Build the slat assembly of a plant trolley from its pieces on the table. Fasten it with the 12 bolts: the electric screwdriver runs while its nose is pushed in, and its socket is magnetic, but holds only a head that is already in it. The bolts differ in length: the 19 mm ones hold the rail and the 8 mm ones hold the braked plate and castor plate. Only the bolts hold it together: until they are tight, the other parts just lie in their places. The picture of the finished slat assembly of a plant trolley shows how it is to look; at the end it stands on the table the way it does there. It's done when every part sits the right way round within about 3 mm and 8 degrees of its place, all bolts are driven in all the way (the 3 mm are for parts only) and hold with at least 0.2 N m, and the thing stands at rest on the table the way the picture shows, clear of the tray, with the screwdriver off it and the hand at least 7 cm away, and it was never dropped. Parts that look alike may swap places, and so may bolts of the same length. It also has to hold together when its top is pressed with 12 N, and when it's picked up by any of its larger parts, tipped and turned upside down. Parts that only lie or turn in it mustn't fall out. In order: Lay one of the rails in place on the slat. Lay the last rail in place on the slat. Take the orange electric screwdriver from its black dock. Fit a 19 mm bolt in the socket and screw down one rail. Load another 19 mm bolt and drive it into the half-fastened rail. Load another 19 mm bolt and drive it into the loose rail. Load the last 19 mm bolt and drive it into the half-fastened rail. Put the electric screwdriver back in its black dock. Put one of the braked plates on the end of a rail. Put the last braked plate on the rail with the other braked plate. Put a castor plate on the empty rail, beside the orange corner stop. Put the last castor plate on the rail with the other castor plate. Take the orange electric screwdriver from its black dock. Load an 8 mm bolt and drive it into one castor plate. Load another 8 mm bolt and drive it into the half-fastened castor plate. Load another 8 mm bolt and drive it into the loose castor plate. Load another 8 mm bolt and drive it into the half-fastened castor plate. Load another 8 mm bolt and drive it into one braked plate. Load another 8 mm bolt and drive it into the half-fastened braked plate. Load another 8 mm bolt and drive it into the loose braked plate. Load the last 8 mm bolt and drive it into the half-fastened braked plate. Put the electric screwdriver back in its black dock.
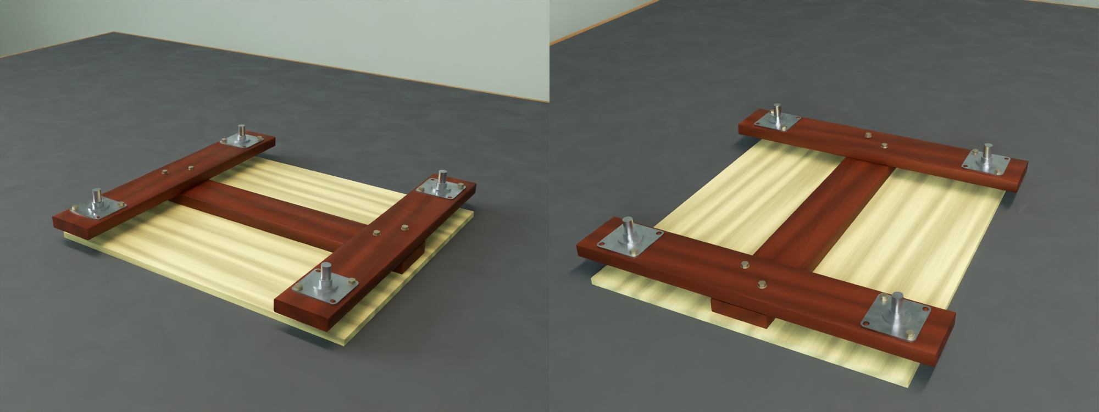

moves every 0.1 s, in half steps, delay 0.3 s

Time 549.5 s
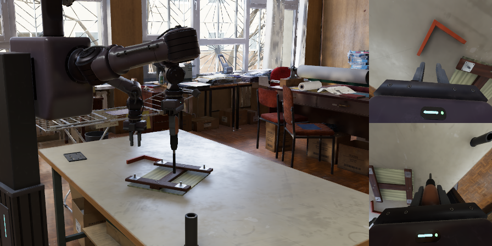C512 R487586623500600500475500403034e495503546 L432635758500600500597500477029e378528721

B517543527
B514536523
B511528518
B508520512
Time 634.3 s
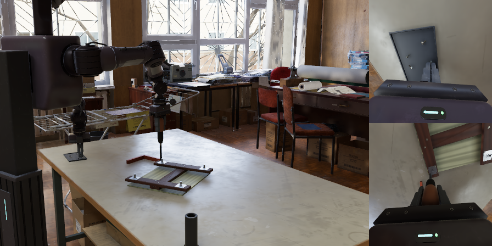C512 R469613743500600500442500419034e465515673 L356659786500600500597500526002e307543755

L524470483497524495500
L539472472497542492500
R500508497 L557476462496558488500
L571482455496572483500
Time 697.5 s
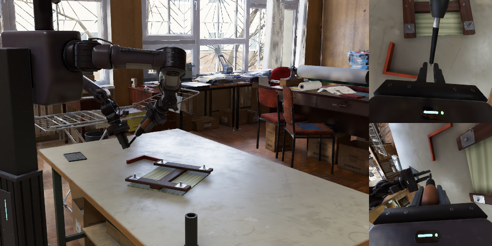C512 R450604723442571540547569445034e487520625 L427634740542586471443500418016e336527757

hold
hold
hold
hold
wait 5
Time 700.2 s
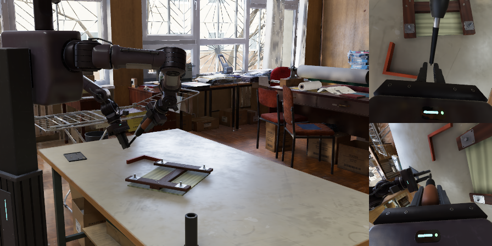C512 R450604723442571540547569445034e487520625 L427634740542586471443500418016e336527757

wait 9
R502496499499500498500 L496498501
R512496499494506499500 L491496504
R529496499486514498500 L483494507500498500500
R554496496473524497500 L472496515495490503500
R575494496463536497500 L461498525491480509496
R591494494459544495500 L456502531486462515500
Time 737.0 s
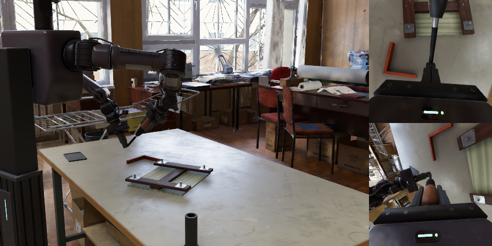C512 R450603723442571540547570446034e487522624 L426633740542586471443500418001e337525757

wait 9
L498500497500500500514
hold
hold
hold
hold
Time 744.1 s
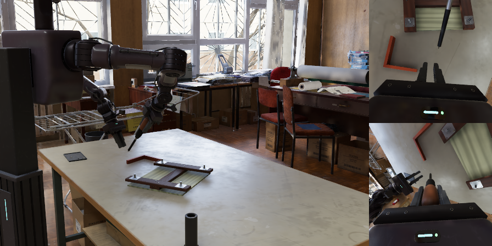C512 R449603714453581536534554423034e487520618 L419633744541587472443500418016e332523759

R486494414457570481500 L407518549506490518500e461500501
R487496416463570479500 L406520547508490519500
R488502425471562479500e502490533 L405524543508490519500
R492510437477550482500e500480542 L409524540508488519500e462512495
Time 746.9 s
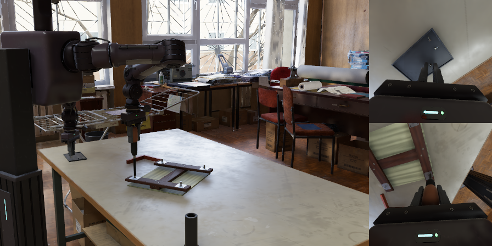C512 R444609677500600500442500419034e488513624 L345655781500600500472500404012e301531756

hold
hold
hold
hold
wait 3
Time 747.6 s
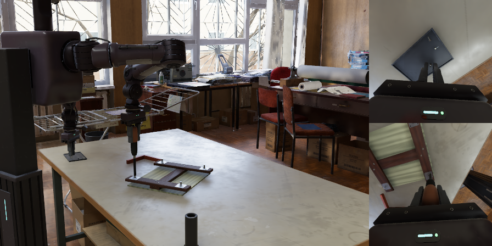C512 R444609677500600500442500419034e488513624 L345655781500600500472500404012e301531756

hold
hold
hold
hold
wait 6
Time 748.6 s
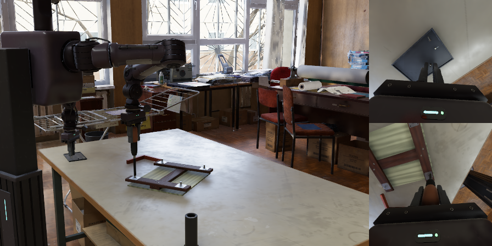C512 R444609677500600500442500419034e488513624 L345655781500600500472500404012e301531756

hold
hold
hold
hold
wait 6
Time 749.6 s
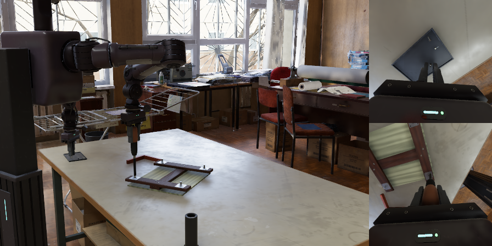C512 R444609677500600500442500419034e488513624 L345655781500600500472500404012e301531756

hold
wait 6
R501498494 L499502498
R503500493 L497504500
R503504493 L496508498
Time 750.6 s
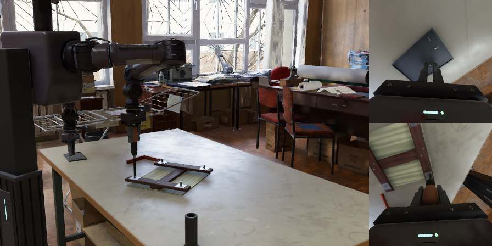C512 R444609677500600500442500419034e488513624 L345655781500600500472500404012e301531756

R504506495 L496512498
R502506496 L498512497
R500504497 L500508497
R500500497
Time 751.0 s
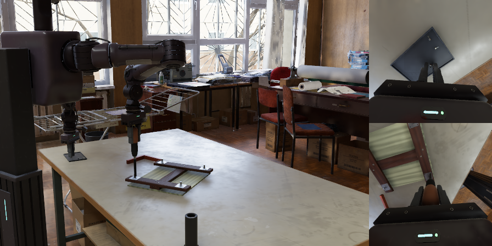C512 R444610676500600500442500419034e488513623 L345657781500600500472500404012e301531756

R501498494
R500498497
R500498500
R497498502
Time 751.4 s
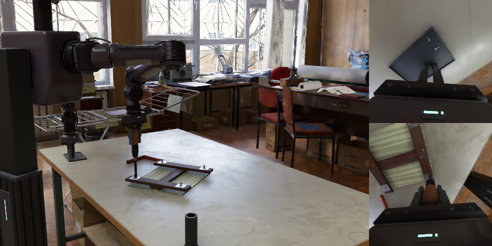C512 R445611676500600500442500419034e488514623 L345659781500600500472500404012e302533755

R496498501
R495498496
R495498493
R500500493
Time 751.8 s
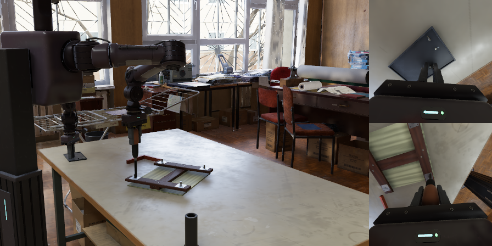C512 R445611676500600500442500419034e488514623 L345659781500600500472500404012e302533755

R504500495
R506500498
R504500502
R500500503
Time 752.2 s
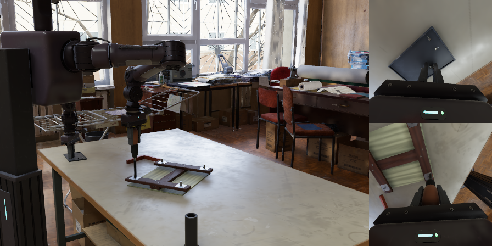C512 R445611676500600501442501419034e488514623 L345659781500600500472500404012e302532755

R496500501
R495500496
R495500493
R500502493
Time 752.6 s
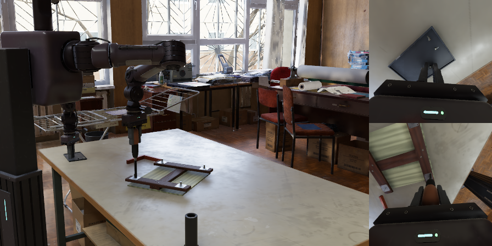C512 R445611676500600500442500419034e488514623 L345659781500600500472500404012e302533755

R504502495
R504502499
R502500503
R500502503
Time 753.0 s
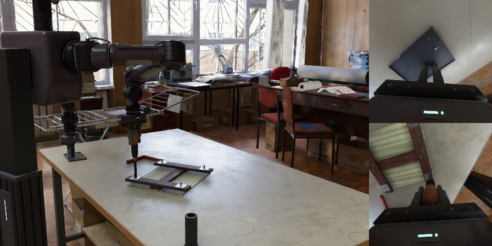C512 R445611676501600501442501419034e488514623 L345659781500600500472500404012e302533755

R496502501
R496502498
R495500493
R498502494
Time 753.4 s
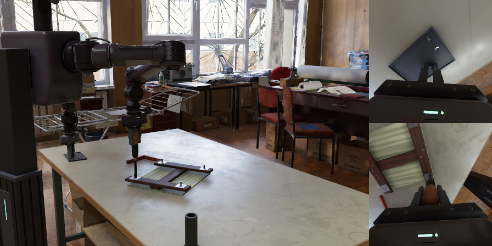C512 R445611676500600500442500419034e488514623 L345659781500600500472500404012e302533755

R502502499
hold
R500502500
hold
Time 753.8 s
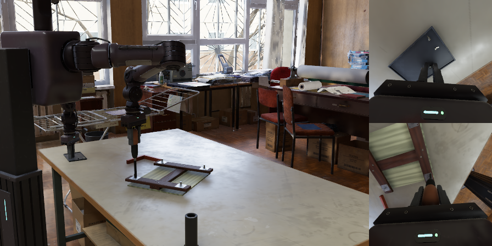C512 R444611676501600501442501419034e488514623 L345659781500600500472500404012e302533755

hold
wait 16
L499498498500498500488
R500496497
R500494497
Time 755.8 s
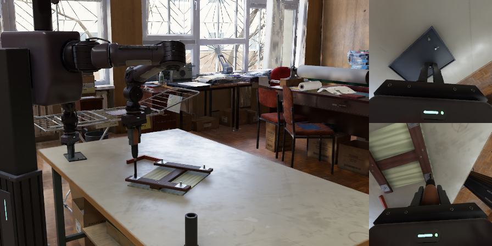C512 R445611676500600500442500419034e488514623 L345659781500600500472500404012e302533755

hold
hold
R498498497
R499498496
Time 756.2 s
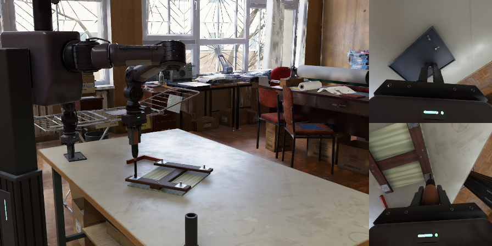C512 R445611676500600500442500419034e488514623 L345659781500600500473500404012e302533755

R500498497
R501498502
R500498503
R496498501e498494511
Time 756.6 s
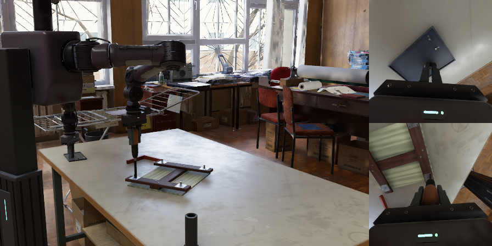C512 R445611675500600500442500419034e488514622 L345659781500600500472500404006e302533755

R496498498 Le506504501
R497498495e500500497
R501500494 L502500499
R504500495
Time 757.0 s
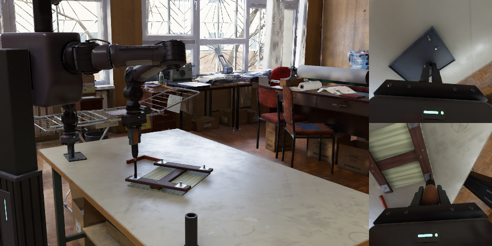C512 R445611676500600500442500419034e488514624 L345659781500600500473500404006e302533755

R504500499
hold
R500500503
R497500502
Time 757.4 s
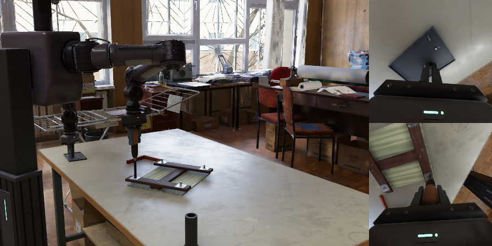C512 R445611676499600500442500419034e488514622 L345659781500600500472500404006e302533755

R496500498
R497500492
R501500492
R504500492
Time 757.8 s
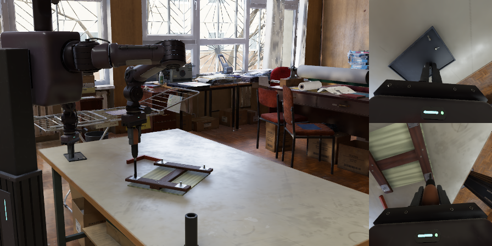C512 R445611676500600500442500419034e488513624 L345659781500600500472500404006e302533755

R505500497
R502500503
R498498504
R494498502500500497500
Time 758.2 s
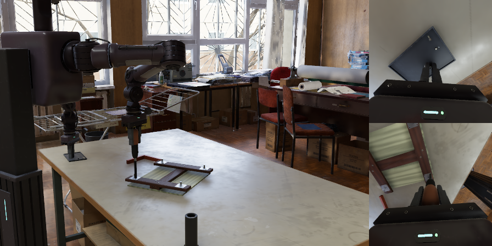C512 R445611675500600501442501419034e488514622 L345659781500600500472500404006e302533755

R493498497
R495498493
R499500496
R502500499501500502500
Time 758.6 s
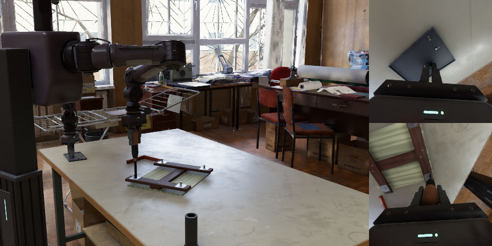C512 R445612676501600500442500419034e488514624 L345659782500600500472500404006e302533755

hold
hold
hold
hold
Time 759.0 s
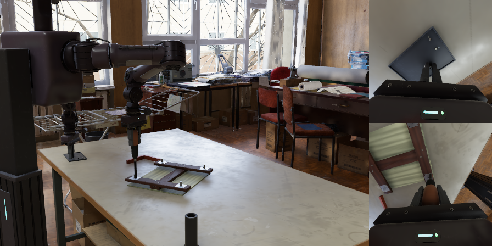C512 R445612676501600500442501419034e488514623 L345659781500600500473500404006e302533755

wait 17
L499496498
R499500498 L499492498
R499502498 L502488499
R499506498 L507486503
R499510498 L511490505500502500500
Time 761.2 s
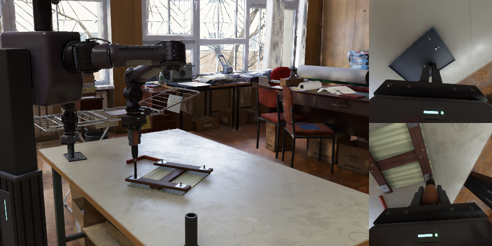C512 R445612676500600500442500419034e488514623 L345659782500600500472500404006e302533755

R500508500 L512502504
R500506500 L508508501
L503508500
R499506498 L502506499
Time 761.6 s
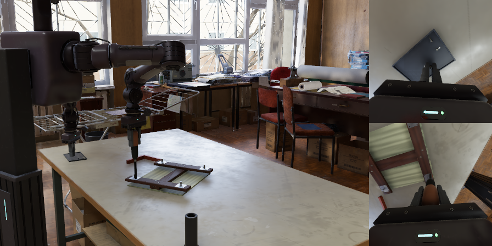C512 R445613676501600500442501419034e488515624 L346657782500600500472500404006e302532756

hold
L498498497500500500514
L498498497500500500506
L499498498
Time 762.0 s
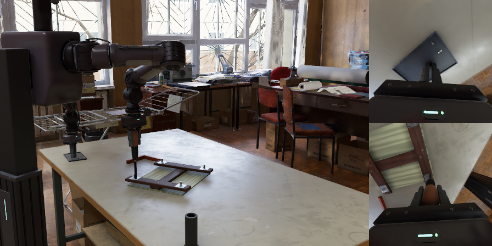C512 R445613676501600500442500419034e488515624 L347659783500600500472500404006e304533756

hold
hold
hold
hold
